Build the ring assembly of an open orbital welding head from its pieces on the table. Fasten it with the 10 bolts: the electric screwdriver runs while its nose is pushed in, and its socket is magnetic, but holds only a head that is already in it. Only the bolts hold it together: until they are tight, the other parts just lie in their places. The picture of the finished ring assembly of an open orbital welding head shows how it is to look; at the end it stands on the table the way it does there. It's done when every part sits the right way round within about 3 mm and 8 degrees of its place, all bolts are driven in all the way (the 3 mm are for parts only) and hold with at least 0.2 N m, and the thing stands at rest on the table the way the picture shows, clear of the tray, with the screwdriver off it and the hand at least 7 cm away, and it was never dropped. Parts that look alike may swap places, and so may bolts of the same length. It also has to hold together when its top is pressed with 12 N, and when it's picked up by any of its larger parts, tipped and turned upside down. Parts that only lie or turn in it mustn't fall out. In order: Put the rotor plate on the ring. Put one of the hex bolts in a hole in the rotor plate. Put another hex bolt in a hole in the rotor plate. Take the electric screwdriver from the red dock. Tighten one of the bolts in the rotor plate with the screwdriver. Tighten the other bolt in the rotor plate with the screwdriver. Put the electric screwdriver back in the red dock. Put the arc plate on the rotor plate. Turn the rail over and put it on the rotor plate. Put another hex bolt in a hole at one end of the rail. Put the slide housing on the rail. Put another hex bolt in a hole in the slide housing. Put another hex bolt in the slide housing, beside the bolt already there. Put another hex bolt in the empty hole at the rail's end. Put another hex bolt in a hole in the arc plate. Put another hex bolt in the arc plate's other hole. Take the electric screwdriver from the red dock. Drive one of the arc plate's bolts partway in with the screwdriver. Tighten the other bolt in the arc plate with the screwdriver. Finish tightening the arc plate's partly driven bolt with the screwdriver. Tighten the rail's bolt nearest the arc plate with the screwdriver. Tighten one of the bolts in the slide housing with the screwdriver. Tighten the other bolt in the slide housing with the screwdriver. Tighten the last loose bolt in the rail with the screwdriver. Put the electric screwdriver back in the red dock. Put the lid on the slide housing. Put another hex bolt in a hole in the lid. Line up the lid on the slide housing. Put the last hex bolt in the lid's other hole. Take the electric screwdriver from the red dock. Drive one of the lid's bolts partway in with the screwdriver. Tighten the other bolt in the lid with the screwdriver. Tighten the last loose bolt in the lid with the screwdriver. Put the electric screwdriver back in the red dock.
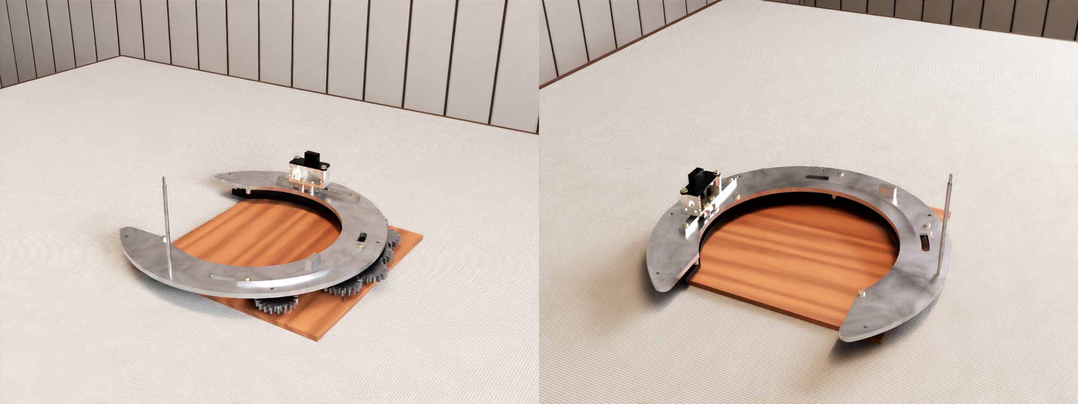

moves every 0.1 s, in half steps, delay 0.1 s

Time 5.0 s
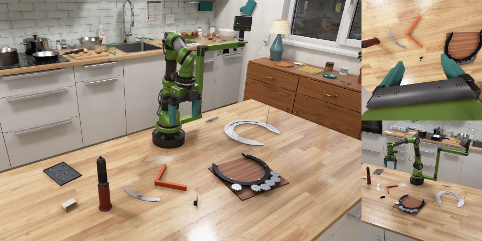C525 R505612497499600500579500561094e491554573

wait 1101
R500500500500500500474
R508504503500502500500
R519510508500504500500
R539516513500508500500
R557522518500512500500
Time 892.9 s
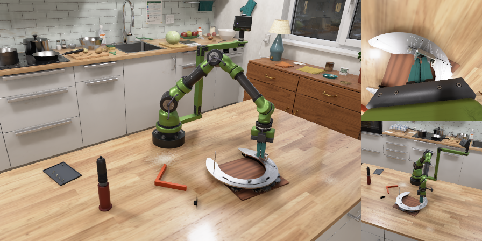C525 R593671534504600494593495462006e541573581

hold
hold
hold
hold
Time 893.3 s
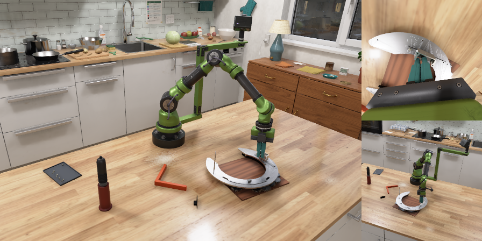C525 R593671534504600494593495462006e541573581

hold
hold
hold
hold
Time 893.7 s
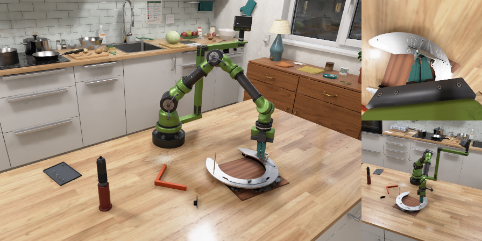C525 R593671534504600494593495462006e541573581

hold
hold
hold
hold
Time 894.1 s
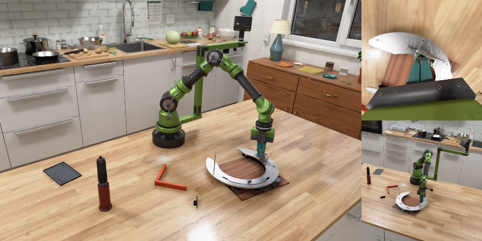C525 R593671534504600494593495462006e541573581

hold
hold
hold
hold
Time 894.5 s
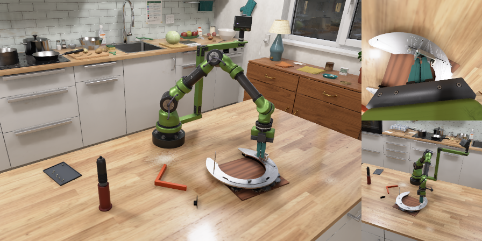C525 R593671534504600494593495462006e541573581

hold
hold
hold
hold
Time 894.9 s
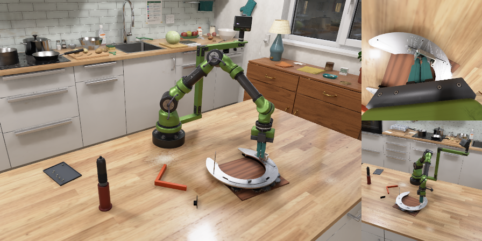C525 R593671534504600494593495462006e541573581

hold
hold
hold
hold
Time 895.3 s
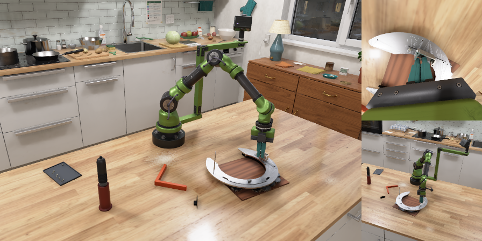C525 R593671534504600494593495462006e541573581

hold
hold
hold
hold
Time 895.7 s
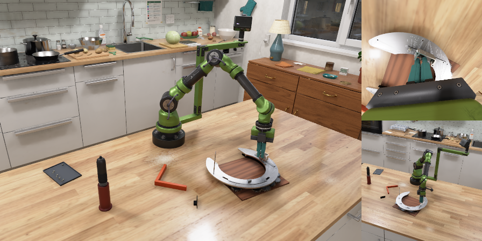C525 R593671534504600494593495462006e541573581

hold
hold
hold
hold
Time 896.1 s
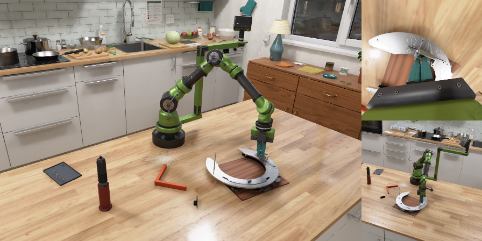C525 R593671534504600494593495462006e541573581

R500502500
hold
hold
hold
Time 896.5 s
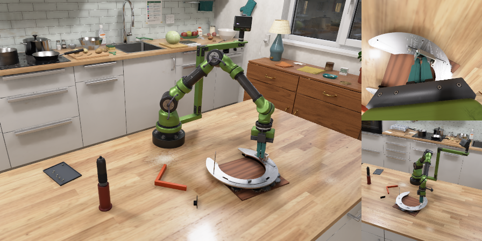C525 R593671534504600494593495462006e541574581

hold
hold
hold
hold
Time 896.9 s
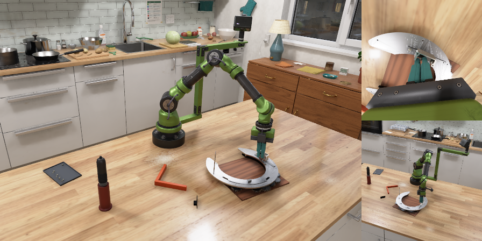C525 R593671534504600494593495462006e541574581

hold
hold
hold
R500500500500500500515
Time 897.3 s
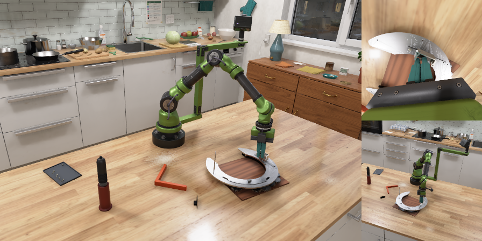C525 R593671534504600494593495462006e541574581

R500500500500500500504
hold
hold
hold
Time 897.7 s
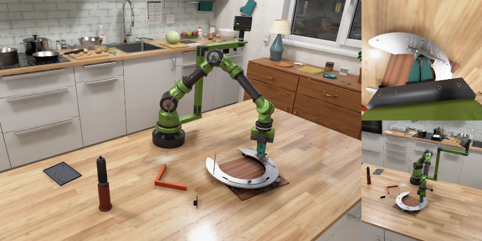C525 R593671534504600494593495462014e541574581

hold
hold
hold
hold
